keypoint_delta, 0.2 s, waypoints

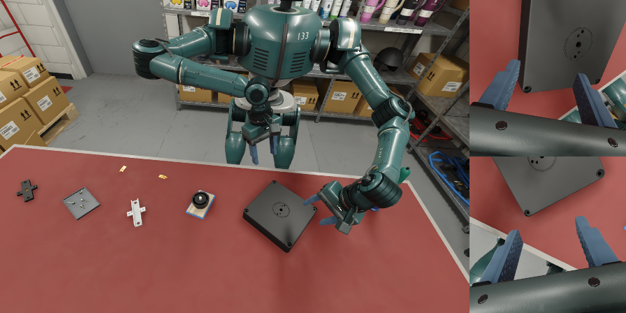R 118 473 479, 21 96 -16, -83 9 -55, 62. L 271 558 333, -32 91 27, -64 -41 65, 62. Base. Camera 677, 4 71 70, 100 -5 0

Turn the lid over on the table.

R498529494518487466498505520 L490522492501500499507499505 B500500500
